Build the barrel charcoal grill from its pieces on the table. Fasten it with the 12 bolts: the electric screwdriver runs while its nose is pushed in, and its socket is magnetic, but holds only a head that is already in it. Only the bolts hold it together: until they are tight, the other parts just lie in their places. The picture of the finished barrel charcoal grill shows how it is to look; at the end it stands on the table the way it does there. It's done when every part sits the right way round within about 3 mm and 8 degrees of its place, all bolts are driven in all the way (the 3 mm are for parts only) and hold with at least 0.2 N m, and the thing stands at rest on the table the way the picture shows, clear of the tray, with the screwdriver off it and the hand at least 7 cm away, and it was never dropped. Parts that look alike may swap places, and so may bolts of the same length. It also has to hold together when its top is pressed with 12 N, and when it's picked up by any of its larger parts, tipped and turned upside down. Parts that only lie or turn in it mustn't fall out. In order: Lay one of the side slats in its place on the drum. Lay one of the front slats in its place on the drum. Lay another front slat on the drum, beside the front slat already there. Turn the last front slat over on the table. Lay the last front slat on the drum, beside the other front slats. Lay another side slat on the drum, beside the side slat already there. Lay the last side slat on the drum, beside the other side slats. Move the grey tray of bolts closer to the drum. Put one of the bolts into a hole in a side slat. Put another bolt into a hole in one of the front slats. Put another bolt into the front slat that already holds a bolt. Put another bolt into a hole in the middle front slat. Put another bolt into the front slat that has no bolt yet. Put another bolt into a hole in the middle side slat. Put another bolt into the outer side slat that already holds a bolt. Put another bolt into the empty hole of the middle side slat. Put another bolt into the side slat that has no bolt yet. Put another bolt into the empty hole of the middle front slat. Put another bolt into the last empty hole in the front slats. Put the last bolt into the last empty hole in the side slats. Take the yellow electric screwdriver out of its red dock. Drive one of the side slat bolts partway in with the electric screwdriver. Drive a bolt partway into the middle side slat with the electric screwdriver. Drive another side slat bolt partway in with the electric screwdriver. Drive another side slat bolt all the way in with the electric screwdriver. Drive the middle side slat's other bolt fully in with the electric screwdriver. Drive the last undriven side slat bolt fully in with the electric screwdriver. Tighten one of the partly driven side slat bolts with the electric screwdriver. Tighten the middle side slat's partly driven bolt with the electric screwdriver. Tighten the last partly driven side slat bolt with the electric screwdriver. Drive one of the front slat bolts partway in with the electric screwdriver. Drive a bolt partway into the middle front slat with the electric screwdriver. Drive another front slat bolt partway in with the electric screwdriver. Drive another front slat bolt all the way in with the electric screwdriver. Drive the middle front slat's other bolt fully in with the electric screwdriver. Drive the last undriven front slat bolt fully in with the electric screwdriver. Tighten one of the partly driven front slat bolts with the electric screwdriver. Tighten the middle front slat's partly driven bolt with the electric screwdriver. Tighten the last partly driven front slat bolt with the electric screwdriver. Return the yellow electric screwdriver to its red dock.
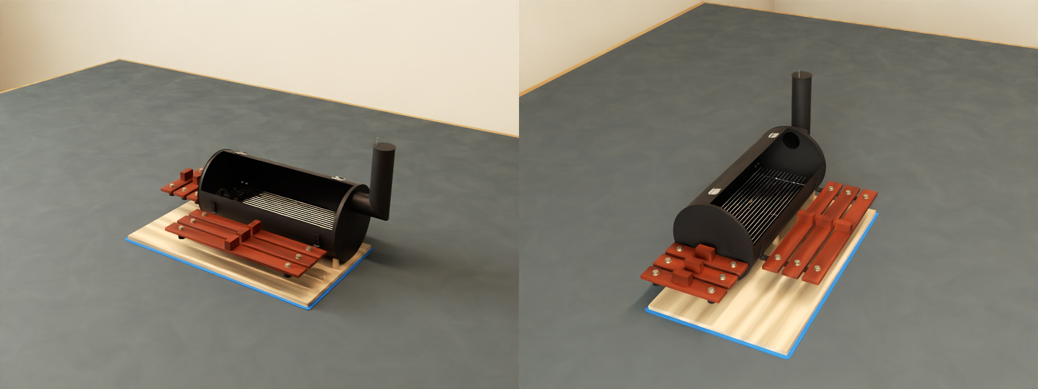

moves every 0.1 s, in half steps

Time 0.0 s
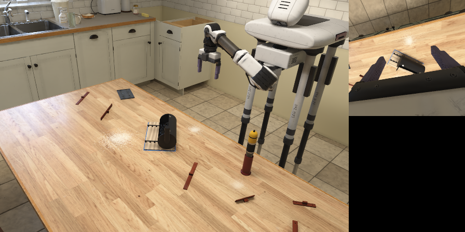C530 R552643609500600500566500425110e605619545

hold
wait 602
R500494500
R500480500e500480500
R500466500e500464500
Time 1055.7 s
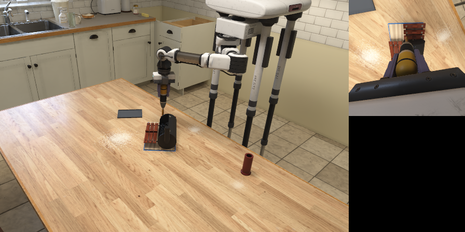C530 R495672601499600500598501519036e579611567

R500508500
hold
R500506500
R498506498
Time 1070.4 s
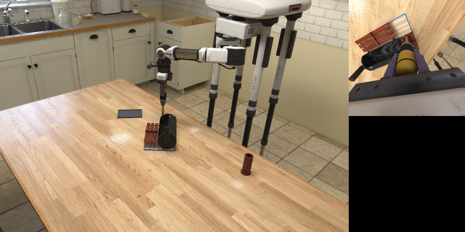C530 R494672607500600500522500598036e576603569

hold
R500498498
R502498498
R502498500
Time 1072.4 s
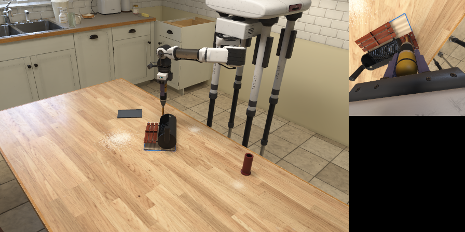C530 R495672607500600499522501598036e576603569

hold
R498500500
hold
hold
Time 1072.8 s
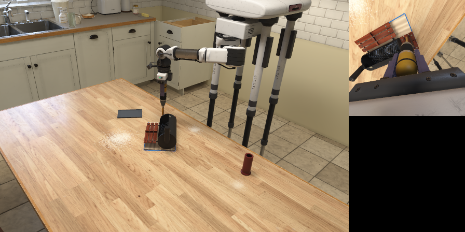C530 R494672607500600500522500598036e575603569

hold
hold
hold
hold
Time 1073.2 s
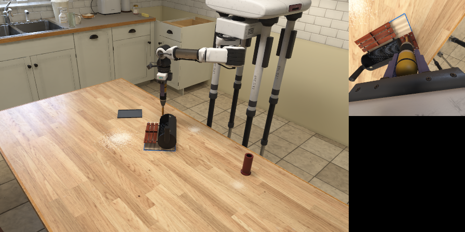C530 R494672607500600500522500598036e575603569

hold
hold
hold
hold
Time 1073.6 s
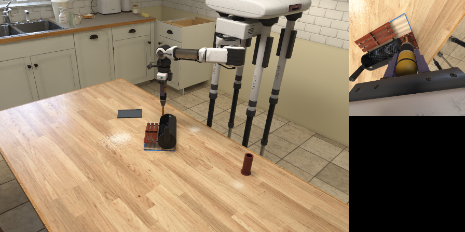C530 R494672607500600500522500598036e575603569

hold
R500500498
R500502498
R500504498
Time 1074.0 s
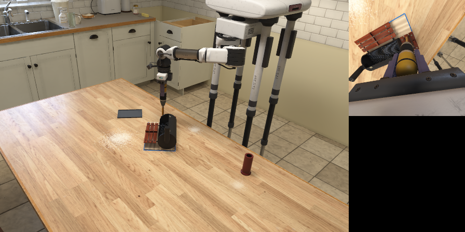C530 R494672607500600500522500598036e576603569

R500506500
R500508500
R498508500
hold
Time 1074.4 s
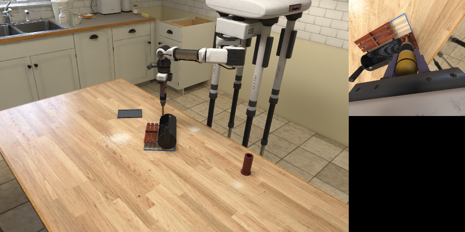C530 R494672607501600500522500598036e575604569

R498506498
hold
R499506496
R502506498
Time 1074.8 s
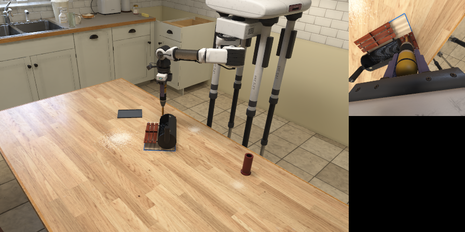C530 R494673607501600500522499598036e575604569

R502506500
hold
R500504502
R498504502
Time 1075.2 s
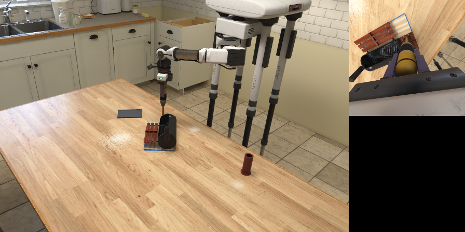C530 R495673607500600500522500598036e576604569

hold
R498504500
R498504498
hold
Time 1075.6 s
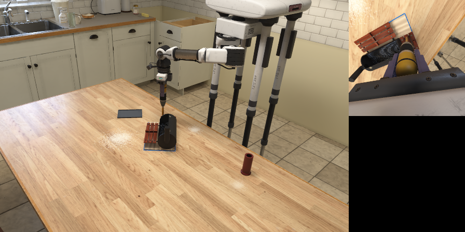C530 R494673607501600500522500598036e575603569

R500506498
hold
R500504500
hold
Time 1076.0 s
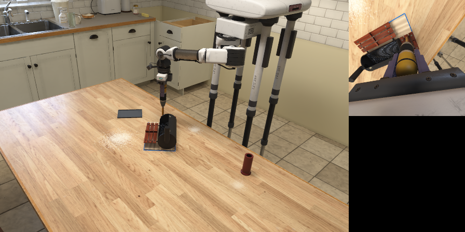C530 R494673607500600500522500598036e575604569

hold
hold
hold
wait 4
R500500500
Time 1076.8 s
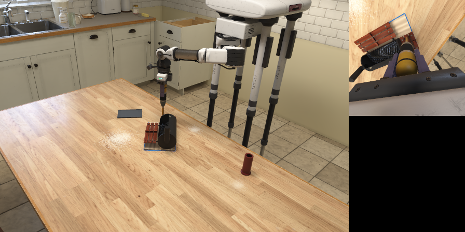C530 R494673607500600500522500598036e575604569

R500498500
R500498500
hold
hold
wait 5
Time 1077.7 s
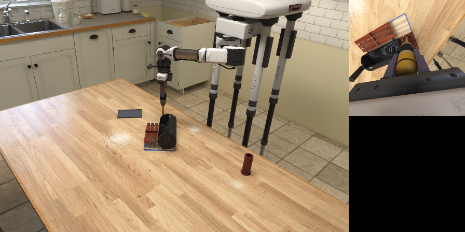C530 R494672607500600500522500598036e575603569

R500498500
R500490500
R500484500
R500482500
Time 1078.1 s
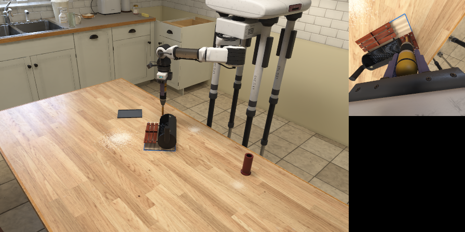C530 R494671607500600500522500598036e576603569

R503486504
R508486517
R512486527
R512496527
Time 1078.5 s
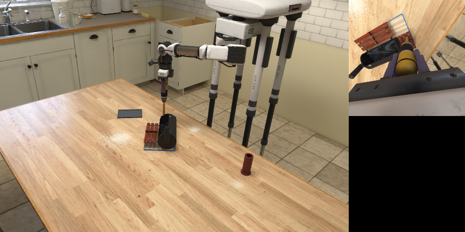C530 R496668611500600499522500598036e576601569

R509508519
R503508510
hold
hold
hold
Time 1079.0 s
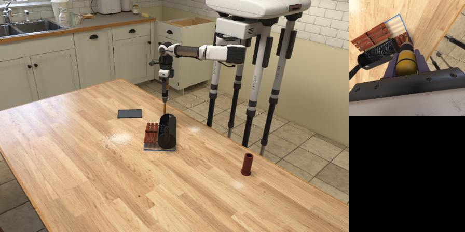C530 R497670612500600500522500598036e575601569

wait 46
R496498501
R492500501
R488502500
R488502500
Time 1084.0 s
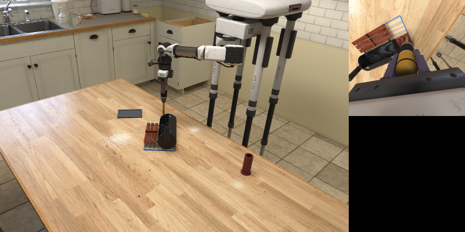C530 R495670612500600500522500598036e574601569

R494502501
R498502502
R500502502
R500502500
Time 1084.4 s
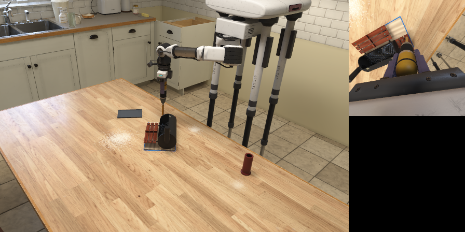C530 R494671613500600500522500598036e573602569

hold
R500500498
hold
R502500498
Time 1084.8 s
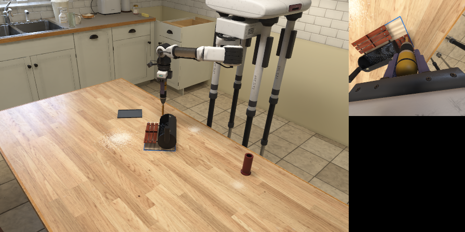C530 R494671612500600500522500598036e573602569

R502500500
R502498502
R500500502
R498500502
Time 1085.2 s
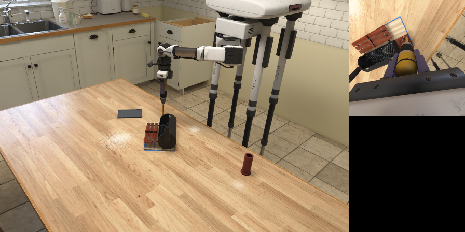C530 R495671613500600500522500598036e573602569

hold
R496498501500504500500
R498500498500518500500
R500500498500530502500
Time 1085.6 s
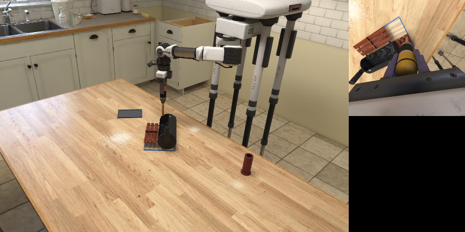C530 R494671613501600500530500595036e572602569

R502500498500538502500
R500500500500538502500
R500500500500538500500
R500500500500540500500
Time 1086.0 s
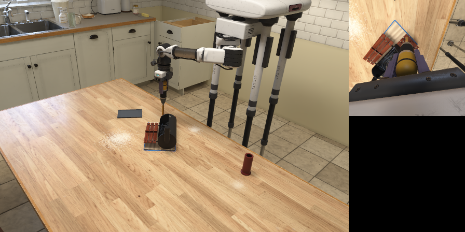C530 R494671613500600500553500585036e573604569

R500500500500540500500
R500500500500538500500
R500500500500538500500
R500500500500538500500
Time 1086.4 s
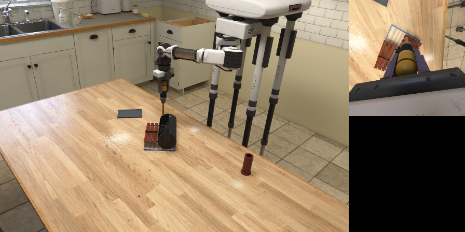C530 R494671612500600500577500563036e573606568

R500500500500538500500
R500500500500538500500
R500500500500538500500
R500500500500538500500
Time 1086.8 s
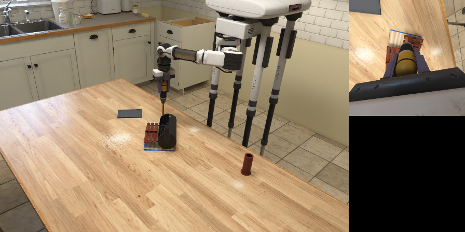C530 R494672612500600500592500539036e573608568

R500500500500538500500
R500498500500536500500
R500496500500522500500
hold
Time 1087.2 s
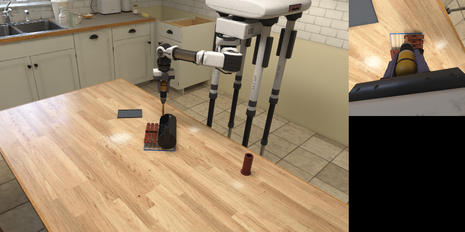C530 R494672612500600500598500519036e573609568

hold
R502498500
hold
hold
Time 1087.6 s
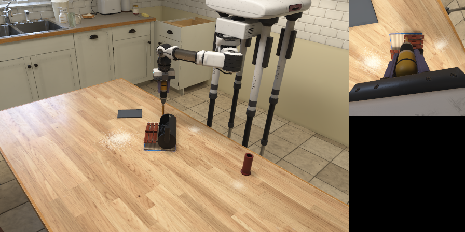C530 R494672612500600500598500520036e573609568

R500500500
hold
hold
hold
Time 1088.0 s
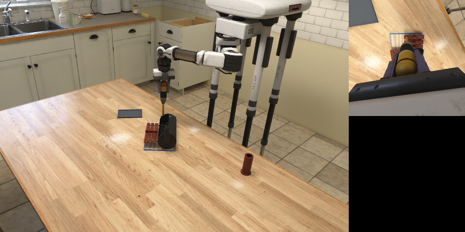C530 R494672612500600500598500520036e573609568

hold
hold
hold
hold
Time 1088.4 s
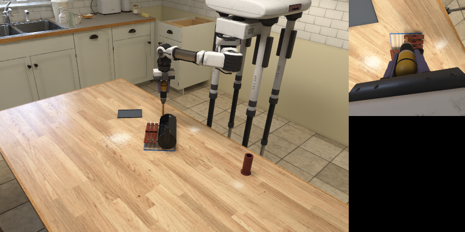C530 R494672612500600500598500520036e573609568

hold
hold
R500500502
R500502502
